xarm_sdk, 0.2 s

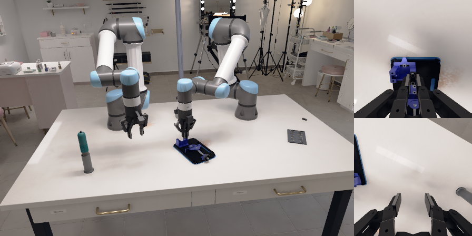R 492 -290 171, 0 1 -100, 42 -91 -1, 50. L 368 -36 77, 0 0 -100, -41 91 0, 12. Camera 1625 -211 785, -89 9 -44, 12 99 -3
right.set_servo_cartesian([492.0, -290.4, 171.4, -179.6, 0.0, 24.7])
right.set_gripper_position(498)
left.set_servo_cartesian([368.0, -36.0, 77.1, -179.9, -0.1, -155.8])
left.set_gripper_position(115)

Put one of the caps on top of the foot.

right.set_servo_cartesian([492.0, -290.5, 171.1, -179.5, -0.1, 24.7])
left.set_servo_cartesian([368.0, -36.0, 77.2, -179.9, -0.1, -155.7])
left.set_gripper_position(0)
